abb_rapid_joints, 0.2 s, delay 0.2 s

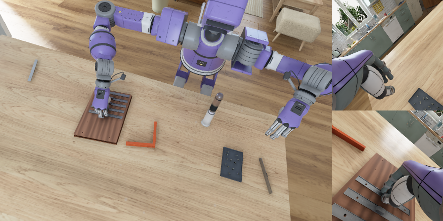R joints 61 92 -41 118 67 -41 29, 472 -370 39, 0 0 -100, 99 15 0, 3, tips 16 36 124, 24 53 126, 6 56 126, -10 41 61. L joints 135 82 -69 118 91 -72 20, 488 295 293, 16 -6 -98, -93 33 -17, 15, tips 15 -32 124, 24 -62 126, 6 -62 125, -10 -40 66. Torso joints 299. Base. Camera 982 -40 902, -59 -6 -81, -27 95 13
T_ROB_R: MoveAbsJ [60.7,92.0,-41.4,118.3,66.9,-41.4,28.5], vmax, fine, tool0;
T_ROB_R: g_MoveTo 3.2;
T_ROB_R: Set_thumb [15.5,36.5,124.3];
T_ROB_R: Set_index [23.6,53.5,125.7];
T_ROB_R: Set_middle [6.3,55.9,125.6];
T_ROB_R: Set_ring [-10.1,41.1,61.4];
T_ROB_L: MoveAbsJ [135.0,82.1,-68.6,118.2,91.5,-72.4,19.7], vmax, fine, tool0;
T_ROB_L: g_MoveTo 14.6;
T_ROB_L: Set_thumb [15.3,-32.0,124.1];
T_ROB_L: Set_index [24.2,-61.5,125.5];
T_ROB_L: Set_middle [6.2,-61.8,125.3];
T_ROB_L: Set_ring [-9.7,-40.1,65.6];
Set_torso [298.7];
Set_base [0.0,0.0,0.0];

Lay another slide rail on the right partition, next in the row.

T_ROB_R: g_MoveTo 2.9;
T_ROB_R: Set_thumb [15.4,35.4,124.4];
T_ROB_R: Set_index [23.6,54.5,125.7];
T_ROB_R: Set_middle [6.3,56.9,125.6];
T_ROB_R: Set_ring [-10.1,41.4,62.1];
T_ROB_L: Set_thumb [15.3,-32.2,124.1];
T_ROB_L: Set_index [24.2,-60.8,125.5];
T_ROB_L: Set_middle [6.2,-62.3,125.4];
T_ROB_L: Set_ring [-9.8,-40.2,65.1];
Set_base [-0.1,-0.2,0.0];
